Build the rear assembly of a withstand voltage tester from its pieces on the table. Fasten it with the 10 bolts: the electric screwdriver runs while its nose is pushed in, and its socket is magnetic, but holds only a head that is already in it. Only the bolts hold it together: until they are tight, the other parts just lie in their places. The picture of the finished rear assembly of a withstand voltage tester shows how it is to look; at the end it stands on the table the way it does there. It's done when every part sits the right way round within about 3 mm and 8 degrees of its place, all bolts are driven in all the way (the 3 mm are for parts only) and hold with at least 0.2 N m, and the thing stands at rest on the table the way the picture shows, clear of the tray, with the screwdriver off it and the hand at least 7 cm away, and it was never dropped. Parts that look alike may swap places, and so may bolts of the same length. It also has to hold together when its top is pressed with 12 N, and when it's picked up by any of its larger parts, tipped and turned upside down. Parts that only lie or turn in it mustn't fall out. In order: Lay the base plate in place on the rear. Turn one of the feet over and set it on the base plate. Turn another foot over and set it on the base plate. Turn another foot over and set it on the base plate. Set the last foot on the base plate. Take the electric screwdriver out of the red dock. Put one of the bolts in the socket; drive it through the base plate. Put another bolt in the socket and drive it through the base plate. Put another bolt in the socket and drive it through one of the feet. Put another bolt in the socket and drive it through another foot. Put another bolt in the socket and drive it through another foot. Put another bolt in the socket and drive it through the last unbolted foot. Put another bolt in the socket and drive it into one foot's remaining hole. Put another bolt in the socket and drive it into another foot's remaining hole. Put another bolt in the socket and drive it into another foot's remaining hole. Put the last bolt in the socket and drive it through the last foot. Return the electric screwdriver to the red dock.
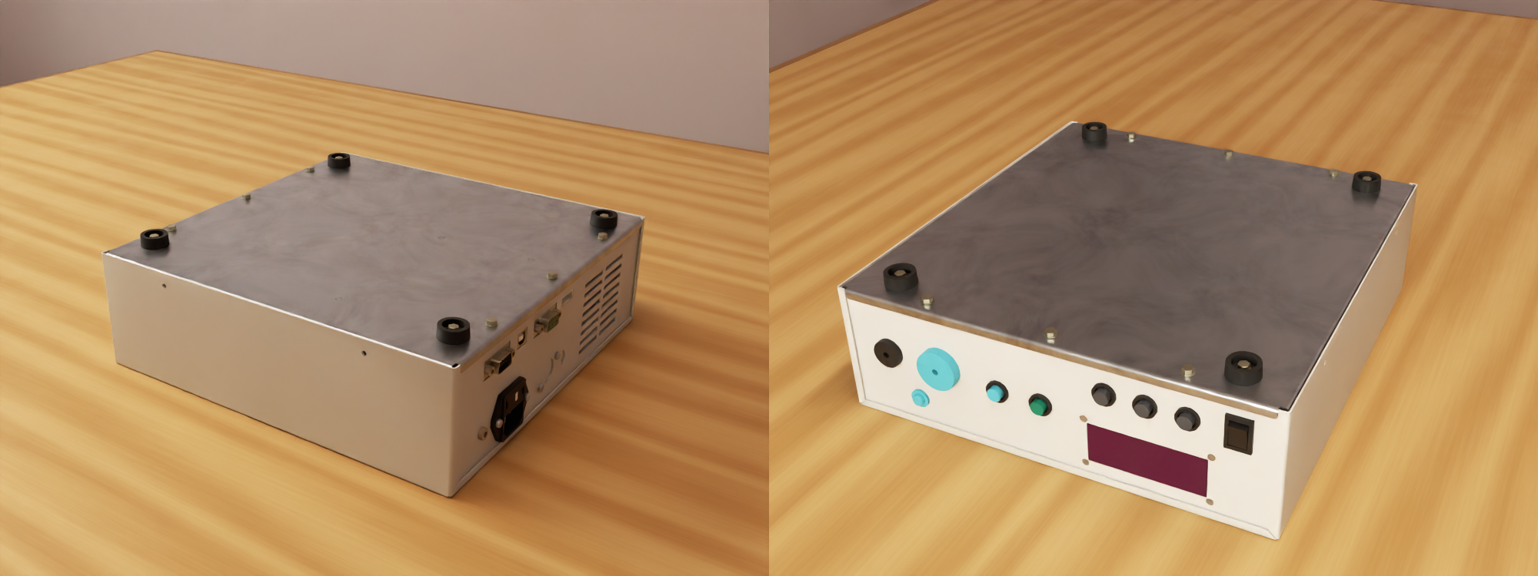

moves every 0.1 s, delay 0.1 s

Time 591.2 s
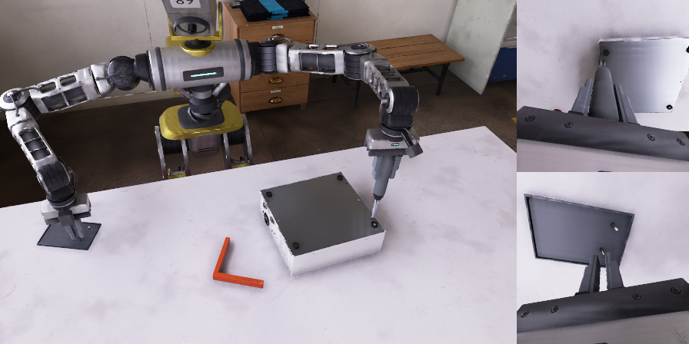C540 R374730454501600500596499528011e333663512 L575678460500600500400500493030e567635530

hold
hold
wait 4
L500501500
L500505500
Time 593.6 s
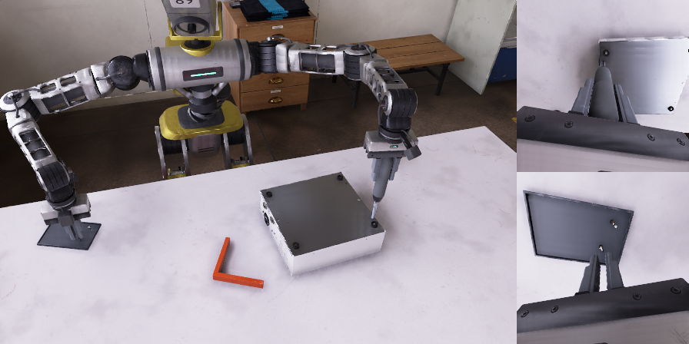C540 R374729453501600500596499528011e333663512 L575680460500600500400501493030e567636531

hold
L501507499
hold
hold
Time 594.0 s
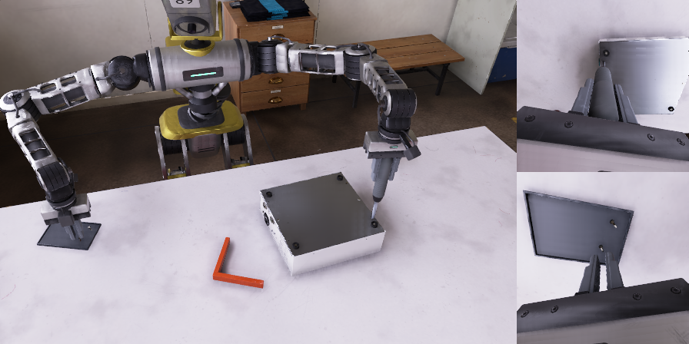C540 R374729453501600500596499528011e333663512 L575680460501600500400501493030e567636531

hold
L500507500
hold
hold
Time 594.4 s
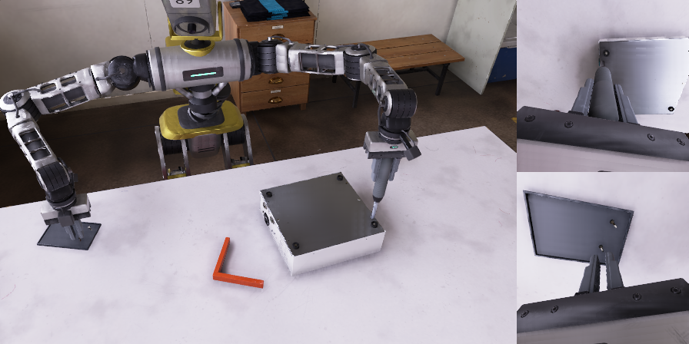C540 R374729453501600500596499528011e333663512 L575680460501600500400501493030e568636531

L501507499
hold
hold
hold
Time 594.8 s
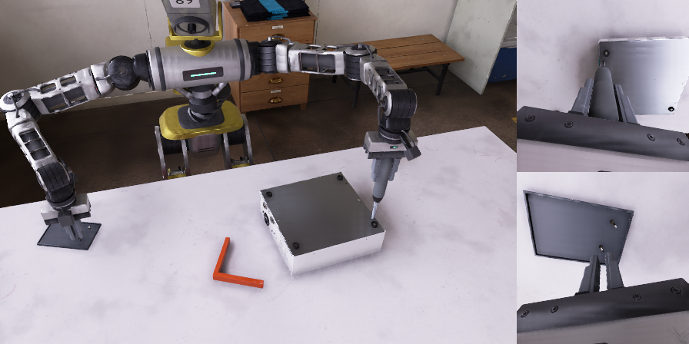C540 R374729453501600500596499528011e333663512 L575680460501600500400501493030e568636531

L500507499
hold
hold
L501508499
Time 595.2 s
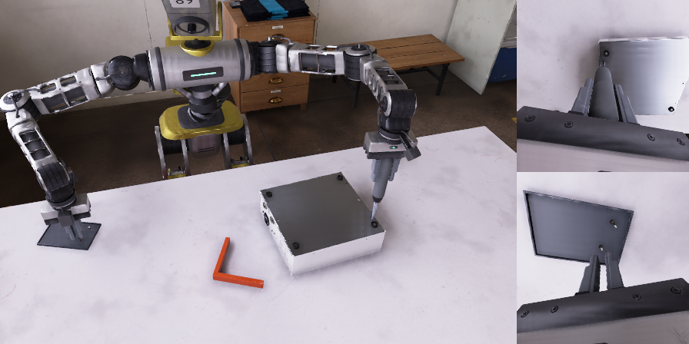C540 R374729453501600500596499528011e333663512 L575681460501600500400501493030e568636531

hold
hold
L500507499
hold
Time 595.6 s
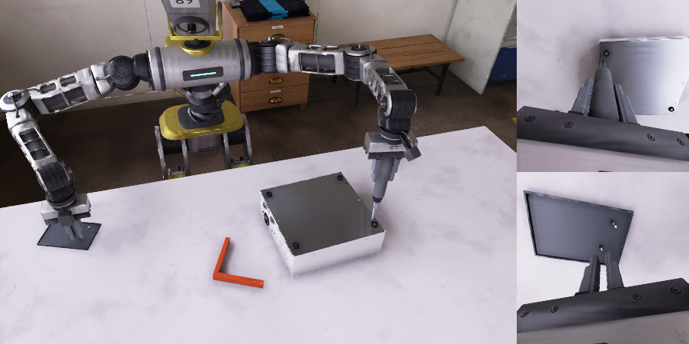C540 R374729453501600500596499528011e333663512 L575681460501600500400501492030e568637531

hold
hold
hold
L500507499499500501500
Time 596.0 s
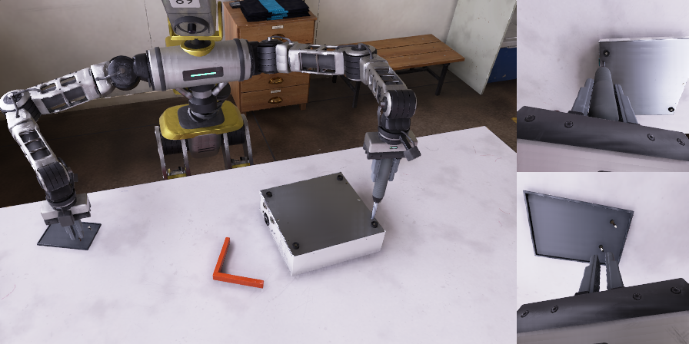C540 R374729453501600500596499528011e333663512 L575681460501600500400501493030e568637531

hold
hold
Le503529496
hold
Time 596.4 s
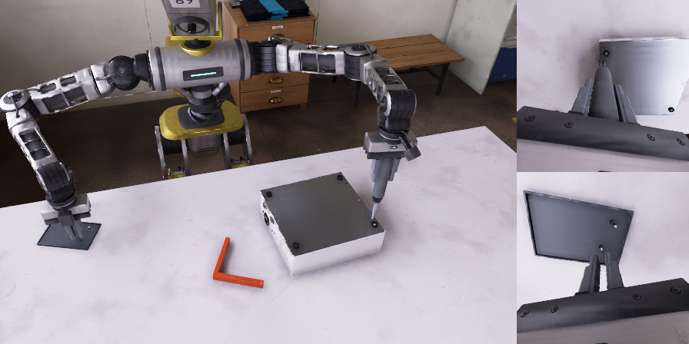C540 R374730454501600500596499528011e333663512 L575681460501600500400501493030e568640530

hold
hold
hold
hold
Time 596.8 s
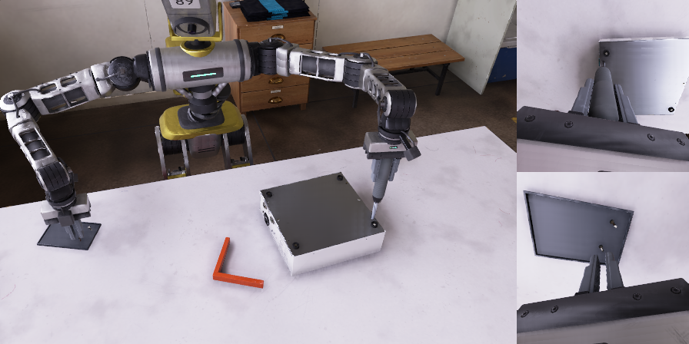C540 R374729454501600500596499528011e332663512 L575681460501600500400501493030e568643530

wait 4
R500501499500499500500 L500506499
R501503499500497500500 L500504499
R501507500501496500500 L500501499
R501509500501494500500 L500497499
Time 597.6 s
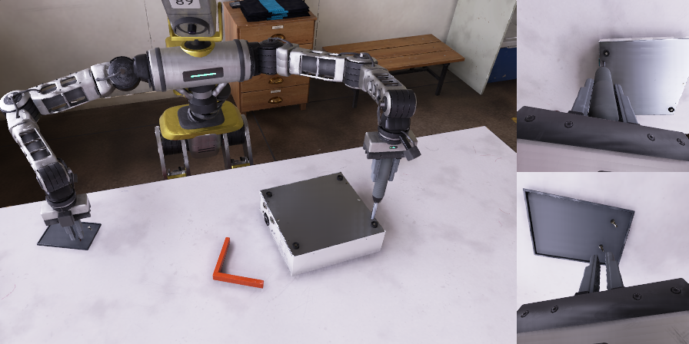C540 R374730453501600500595499531011e333664511 L575680460501600500400501493030e568643530

R501510500500493500500 L499493499
R501510500500494500500 L498488500
R500508500500496500500 L493481501499499500500
R499505500 L485481503500498500500
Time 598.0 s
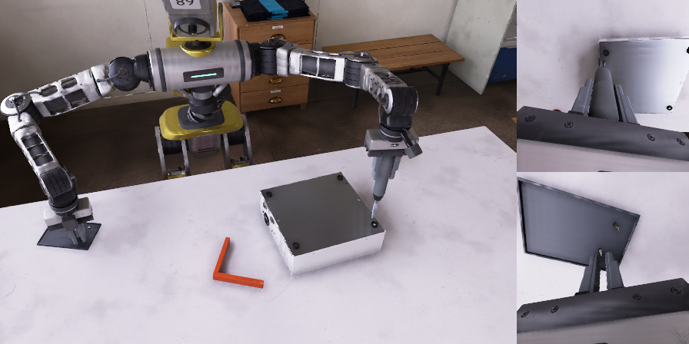C540 R374735453501600501592499540011e333666511 L574675460500600499400500492030e568641529

R499502500500500500489 L474485504501496500500
L463489505500494500500e501491503
L456492506500494500500e501487505
L454494507500494501500e499487502
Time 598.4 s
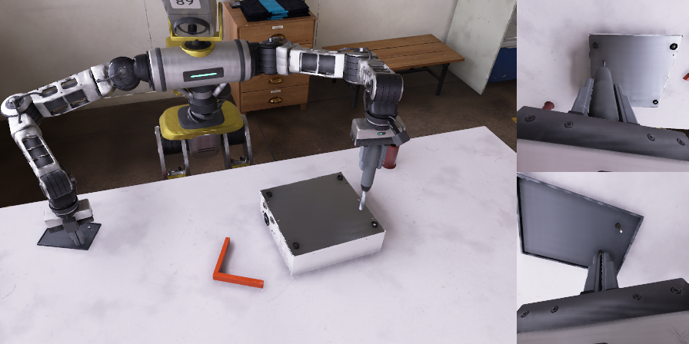C540 R374735453501600501592499540002e333665511 L562671462500600499401500486030e568637531

L454496507500493501500
L454496507500493500500
L453495507500493500500
L452495508500493501500
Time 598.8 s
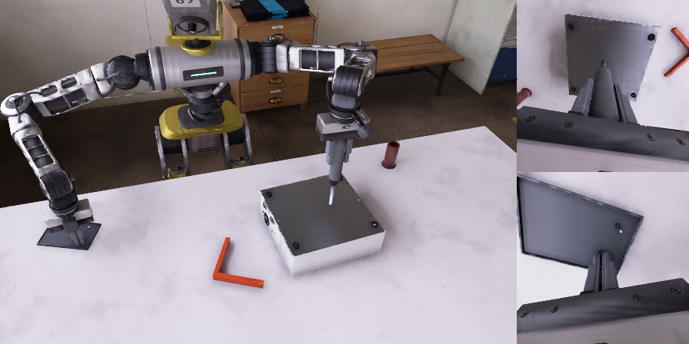C540 R374735453501600501592499540002e333665511 L541669464500600499403500476030e566634529

L451495508500493501500e488487491
L450494508501492500500e484481490
L450494507501492500500
L452496506500493500500
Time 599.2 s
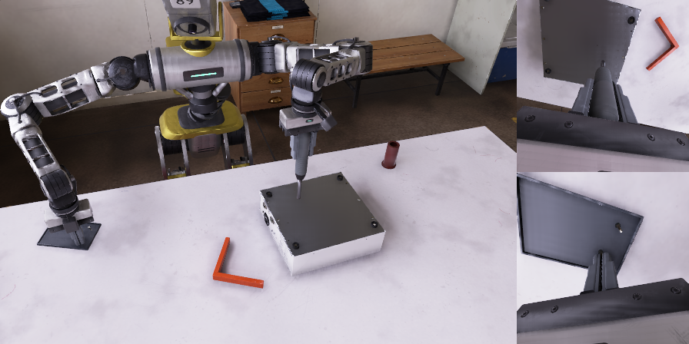C540 R374735453501600501592499540002e333665511 L516667468500600500407500463030e559628524

L454496507500493500500
L455495507500493501500
L454495507499494501500
L452495507500493500500
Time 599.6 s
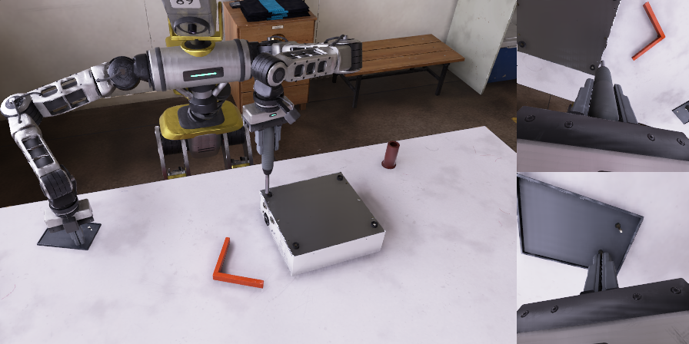C540 R374735453501600501592499540002e333665511 L496665471500600499411499454030e550625517

L450494506500493500500e468486485
L449494507500493500500
L451495508500493500500
L453495508500493500500
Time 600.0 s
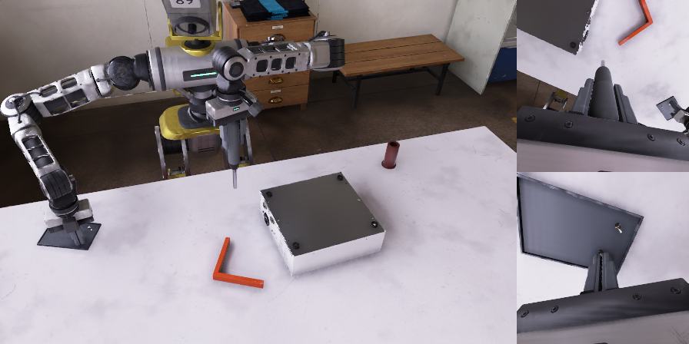C540 R374735453501600501592499540002e333665511 L476663473500600500416500446030e535619510

L457496507500493500500
L462496506499494501500
L470497504499496501500
L480498503500497500500
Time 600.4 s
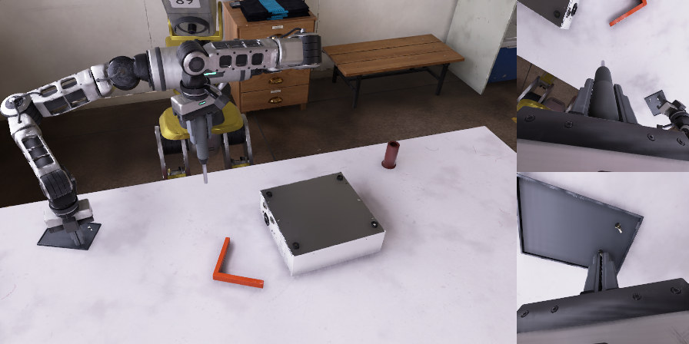C540 R374735453501600501592499540002e333665511 L458662476500600499422499438030e522617507

L489498502
L496498501
L499499500
hold
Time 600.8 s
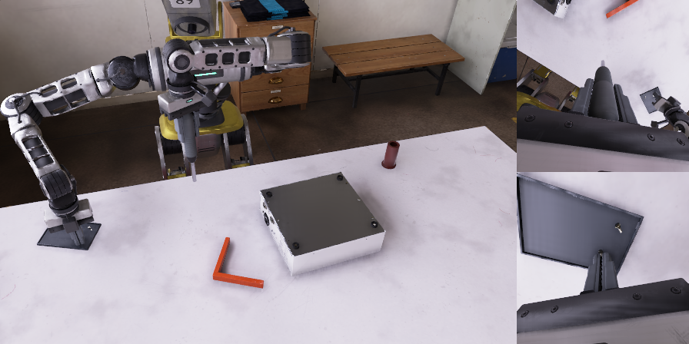C540 R374735453501600501592499540002e333665511 L454662477500600499423500436030e519616507

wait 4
R500499500
R501497500
R507493502502503498500
R514490504504506495500
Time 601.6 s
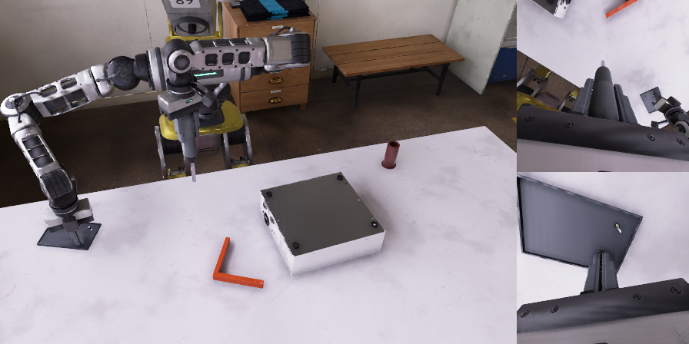C540 R376733454503600503593496537002e333665511 L454662477500600499423500436030e519616507

R526490507508511492500
R538491511513517488500
R546490513517521485500
R550489514520523483500
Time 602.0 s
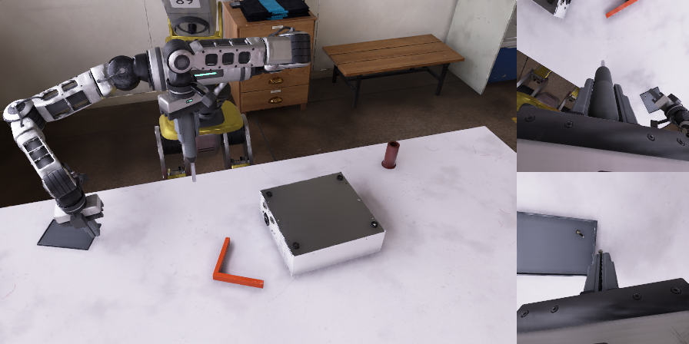C540 R390729458521596517596477513002e337670507 L454662477500600499423500436030e519616507

R551487514522523484500
R550485514522521487500
R549483514524520488500
R549482514526520488500
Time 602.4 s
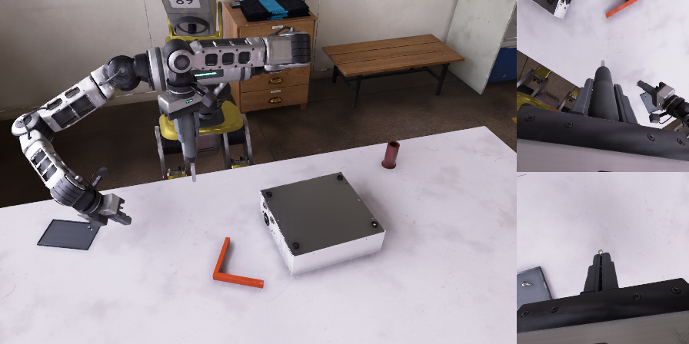C540 R412723465548579537587461470002e343678502 L454662477500600499423500436030e519616507

R549482513528518489500
R549483513530516490500e517517491
R550485515531515490500
R551487515532513491500
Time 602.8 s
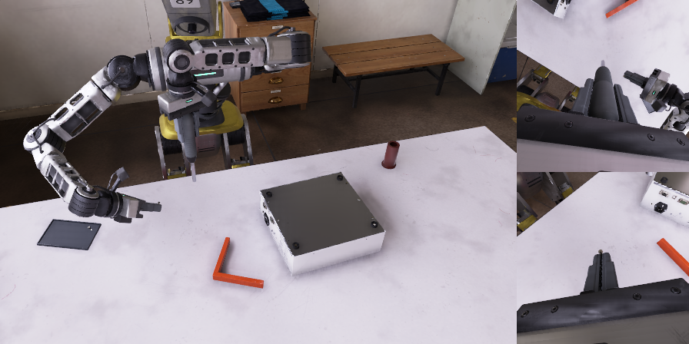C540 R437714472572545553567475430002e350686498 L454662477500600499423500436030e519616507

R546490513530510493500
R538493510526508494500
R528496507519506496500
R519498505513503497500
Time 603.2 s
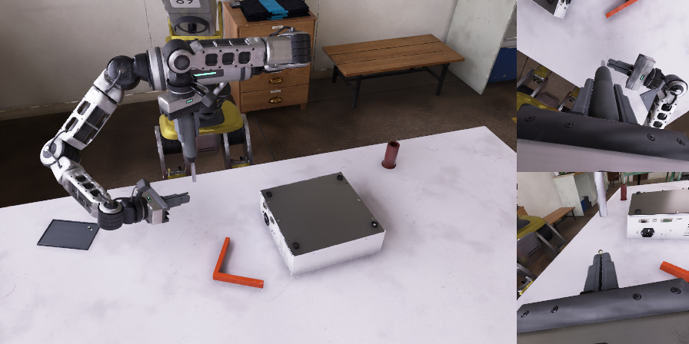C540 R452711476580520557558498419002e359695497 L454662477500600499423500436030e519616507

R511499503507502498500
R504500501
hold
hold
hold
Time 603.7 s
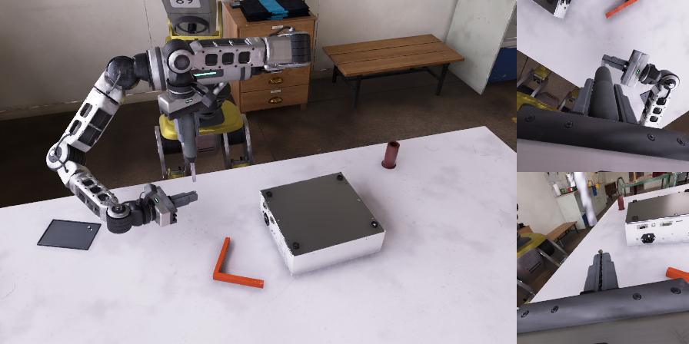C540 R454711476581516557557500418002e360696498 L454662477500600499423500436030e519616507

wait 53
R500498500
R500495501
R501489501
R501483501
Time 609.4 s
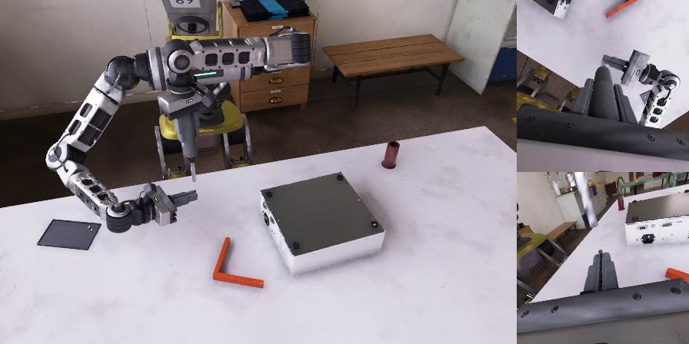C540 R454710477581516557557500418002e360696497 L454662477500600499423500436030e519616507

R501482501
R501486500
R500490499
R500492500
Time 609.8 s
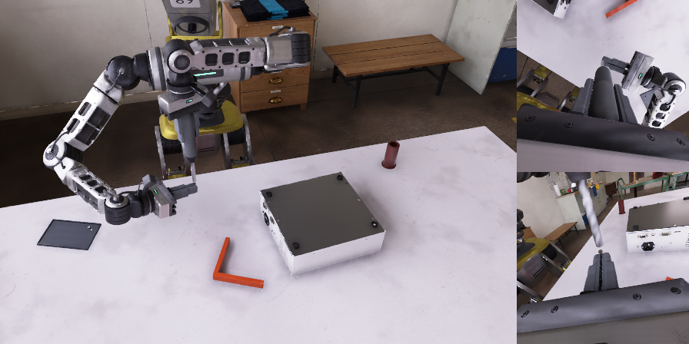C540 R455703477581517557557500418002e359694496 L454662477500600499423500436030e519616507

R500495500
R501497500
R501497500
hold
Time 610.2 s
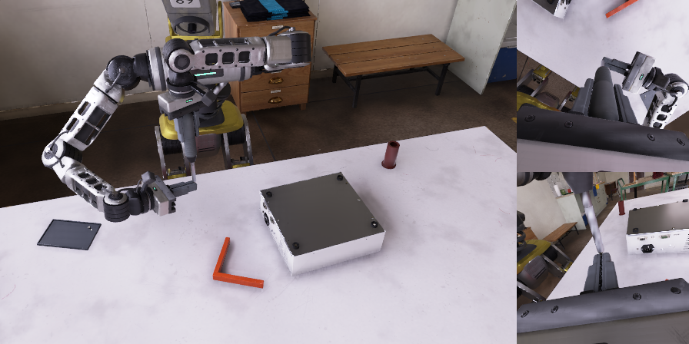C540 R455701477581517557557500418002e359693496 L454661477500600499423500436030e519616507

R500498500
hold
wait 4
L500501500500508500500
L500500500500518500500
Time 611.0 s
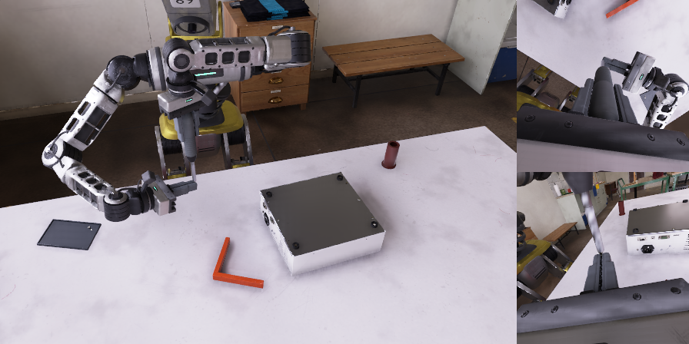C540 R455701477581517557557500418002e359693496 L454661477500600499422500437030e519616507

L500500500501526500500
L500501500501531500500
L500501501500533500500
L500501501500534500500
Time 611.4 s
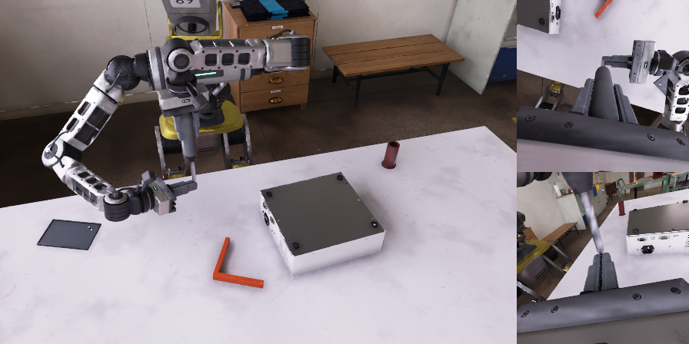C540 R455701477581517557558500418002e359693496 L454661477500600499402500480030e519619505

L500500500500534500500
L500500500500533500500
L500500500500531500500
L501500500500527499500
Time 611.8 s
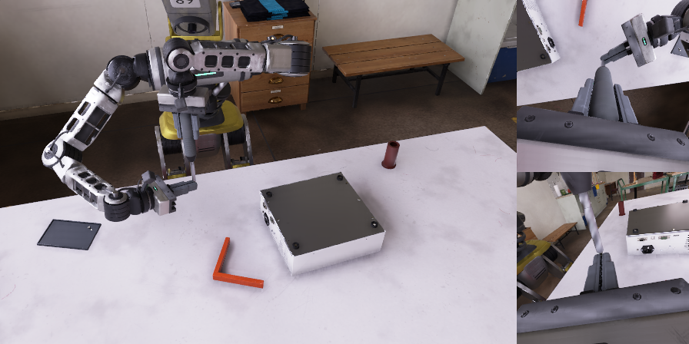C540 R455701477581517557557500418002e359693496 L454661477500600500403500525030e519622504

L501500500500517500500
L500500500500506500500
hold
hold
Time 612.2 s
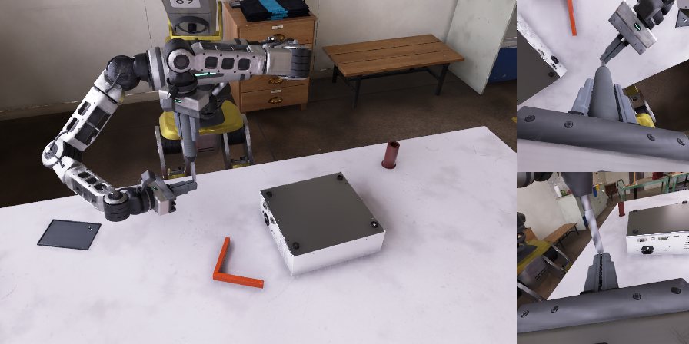C540 R455701477581516557557500418002e359693496 L454661477500600500410500544030e519623504

hold
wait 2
R500501500500500500514
R500501500500500500508
hold
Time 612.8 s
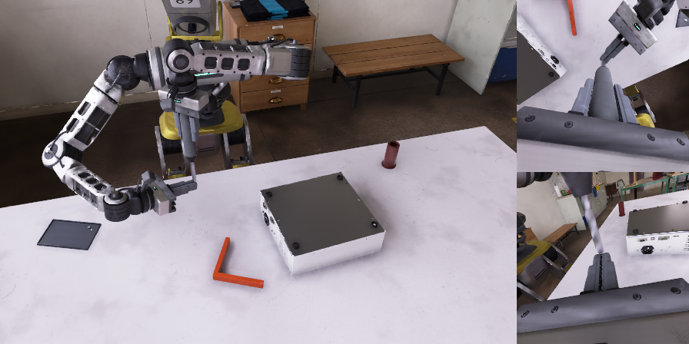C540 R455701477581516557557500418015e359693496 L454661477500600500410500544030e519623504

hold
hold
hold
hold
hold
